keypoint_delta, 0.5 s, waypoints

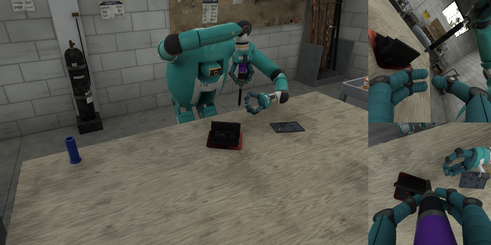R 256 397 1146, 4 100 2, 98 -4 20, 21, tips 0 -20 145, 12 17 145, -12 20 145. L 303 547 1199, -92 0 -39, -25 -77 58, 5, tips 0 12 130, 12 -10 130, -12 -10 130. Base. Camera 664, -1 47 88, 100 3 0

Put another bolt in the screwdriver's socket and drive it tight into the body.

R476533399515500502486502496t500529486i500481492m500475488 L541473498507561488514578516t500501500i500499500m500498500
